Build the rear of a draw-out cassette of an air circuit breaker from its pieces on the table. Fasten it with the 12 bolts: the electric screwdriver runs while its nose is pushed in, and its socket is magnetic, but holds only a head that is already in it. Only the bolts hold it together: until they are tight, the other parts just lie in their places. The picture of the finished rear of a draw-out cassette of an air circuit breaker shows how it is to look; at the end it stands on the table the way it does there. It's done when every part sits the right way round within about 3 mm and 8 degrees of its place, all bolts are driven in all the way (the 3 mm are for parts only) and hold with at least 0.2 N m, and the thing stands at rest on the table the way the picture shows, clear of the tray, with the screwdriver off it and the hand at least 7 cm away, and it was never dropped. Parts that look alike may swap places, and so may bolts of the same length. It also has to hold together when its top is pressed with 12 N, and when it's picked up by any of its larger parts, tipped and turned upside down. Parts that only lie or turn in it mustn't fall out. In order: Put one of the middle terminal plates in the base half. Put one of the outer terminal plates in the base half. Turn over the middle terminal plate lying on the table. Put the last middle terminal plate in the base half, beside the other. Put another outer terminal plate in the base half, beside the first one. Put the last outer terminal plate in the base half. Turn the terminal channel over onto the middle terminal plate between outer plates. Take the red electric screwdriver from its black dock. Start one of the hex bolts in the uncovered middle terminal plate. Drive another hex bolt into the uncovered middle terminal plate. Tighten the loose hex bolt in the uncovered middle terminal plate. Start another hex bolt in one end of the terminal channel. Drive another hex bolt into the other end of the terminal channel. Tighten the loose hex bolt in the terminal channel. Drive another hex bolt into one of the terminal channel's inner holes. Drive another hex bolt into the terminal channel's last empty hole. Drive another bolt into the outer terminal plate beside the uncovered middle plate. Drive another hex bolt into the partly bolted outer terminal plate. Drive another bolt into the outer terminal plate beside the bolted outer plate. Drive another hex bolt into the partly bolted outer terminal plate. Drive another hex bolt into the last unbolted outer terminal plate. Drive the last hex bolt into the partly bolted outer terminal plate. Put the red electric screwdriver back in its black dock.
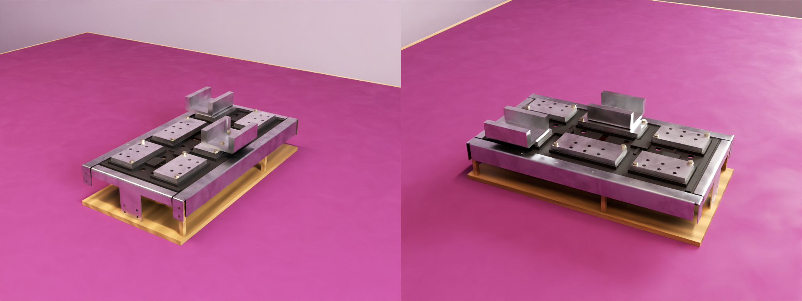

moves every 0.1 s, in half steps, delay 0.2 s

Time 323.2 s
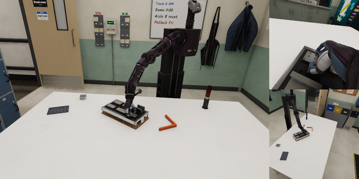C524 R498657480538588471440499420019t513517591i514561591m505538553r492536547l482535543e527574549

hold
hold
hold
hold
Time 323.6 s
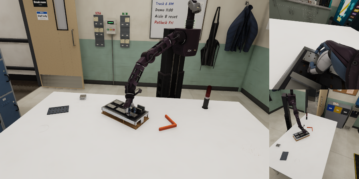C524 R498656480538588471440499420019t513517591i514561591m505538553r492536547l482535543e526573549

hold
hold
Rt501508497
hold
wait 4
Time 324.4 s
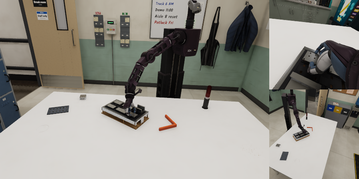C524 R498656480538588471440499420019t513517591i514561591m505538553r492536547l482535543e526573549

hold
R503498503
R503500503500502500500
R505500503498502499500
Rt501508498
R505498503
R505498503
R505500503
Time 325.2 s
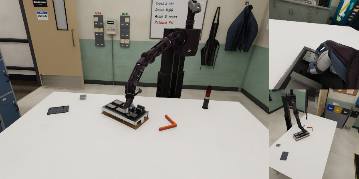C524 R498656480538587470439499421019t513517591i514561591m505538553r492536547l482535543e526573549

hold
R505500503
R503500503
R502500501
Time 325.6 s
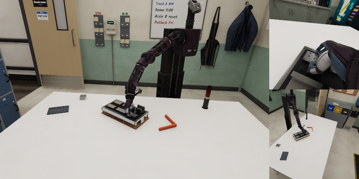C524 R498657480538587470439499421019t514517591i514561591m505538553r492536547l482535543e527574549

R502500501
R502500501
R503496503
hold
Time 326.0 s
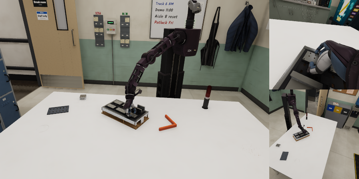C524 R498657480538587470439499421019t514517591i514561591m505538553r492536547l482535543e527575549

hold
hold
hold
hold
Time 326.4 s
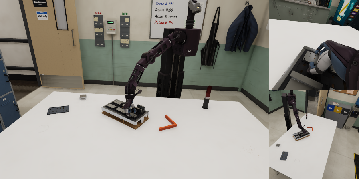C524 R498657480538587470439499421019t514517591i514561591m505538553r492536547l482535543e527574549

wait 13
Rt500506498i501494498
Rt500502499i500498499
Rt500499500i500501500
Rt500497500i500503500
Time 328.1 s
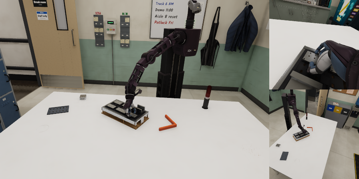C524 R498657480538587470439499421019t514517591i514561591m505538553r492536547l482535543e527574549

R502498501t499494500i500505500
Ri499505500m500499504r500500502l500500502
Rt500498500m500499506r500499503l500499503
Rm500499506r500498506l501497503
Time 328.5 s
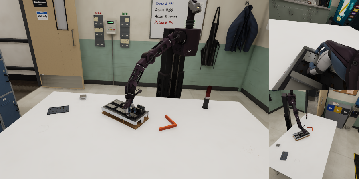C524 R498657480538587470439499421024t513514591i514564591m505538553r492536547l482535543e527574549

Rm500500505l500498504
Rm500500504r500500503l500500503
Rr500500502l500500502
Rr500500502l500500501
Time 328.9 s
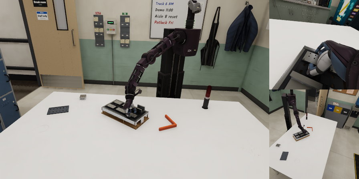C524 R498657480538587470439499421027t513512591i513567591m505536560r492534552l482533547e527575549

Rl500500501
Rl500500501
hold
hold
R505498503
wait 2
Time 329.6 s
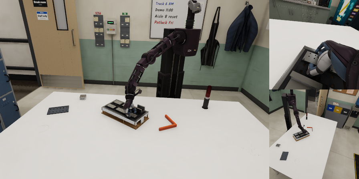C524 R498657480538587470439499421027t513512591i513567591m505536562r492534555l482533550e527575549

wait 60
R503492503
R501482504
R503472503
R502468501
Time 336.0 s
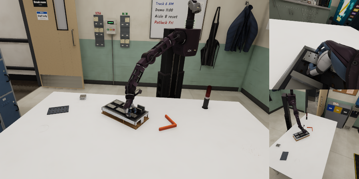C524 R498657480538587470439499421027t513512591i513567591m505536562r492534555l482533550e527574549

R502462501
R502452501
R505450503
R503458505
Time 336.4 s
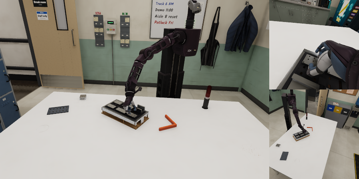C524 R498651480538587470439499421027t513512591i513567591m505536562r492534555l482533550e522566550

R505474503
R505488503
hold
hold
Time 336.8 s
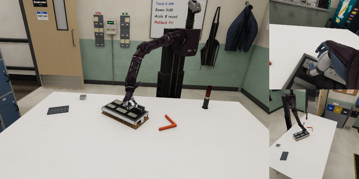C524 R498643481538587470439499421027t513512591i513567591m505536562r492534555l482533550e518557552

R502498501
hold
hold
hold
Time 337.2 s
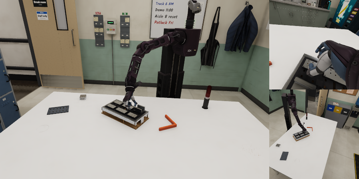C524 R498643481538587470439499421027t513512591i513567591m505536562r492534555l482533550e518557552

Ri500500501
Rt501497504i500504506m499500507
Rt502490511i502512512m499509525
Rt501483512i505518511m499532539
Rt500481507i504515506m501550533
Rt499489502i504508501m501537517
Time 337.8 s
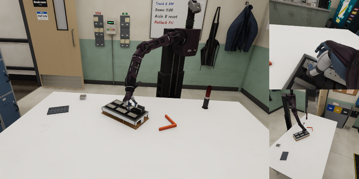C524 R498643480538587470439499421034t514508596i513573599m504537573r492534555l482533550e518557552

Rt498496500i503503500m501522502
Rt498498499m500510499
hold
hold
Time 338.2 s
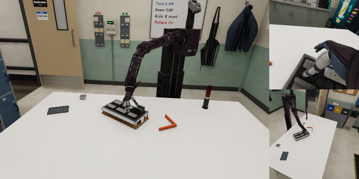C524 R498643480538587470439499421081t514491604i519589604m505583606r492534555l482533550e518557552

Rt500499500
hold
R503496503
R502492501
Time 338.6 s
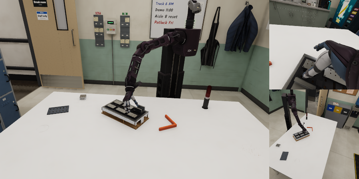C524 R498643480538587470439499421081t512489603i520589604m505589605r492534555l482533550e518557552

R504486501
R506476501
R506470501
R506474501
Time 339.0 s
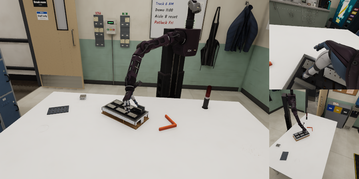C524 R498642480538587470439499421081t513489603i520589604m505589605r492534555l482533550e518556552

R504482501
hold
hold
hold
